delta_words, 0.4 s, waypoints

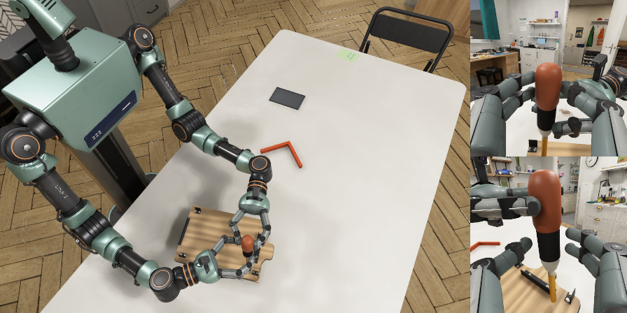R -15 870 263, 93 2 38, 38 -2 -93, 43, tips 0 -30 145, 12 30 146, -12 29 146. L -9 822 273, -20 -4 -98, -98 0 20, 28, tips 0 22 144, 12 -23 146, -12 -23 146. Base. Camera 1088, -4 83 56, 100 5 0

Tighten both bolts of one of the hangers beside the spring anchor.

R left 1 tipaway 0 open 1t500500500i500500500m500500500 L up 1 near 1 tipaway 0 close 14t500469486i500526490m500525490 B500501500
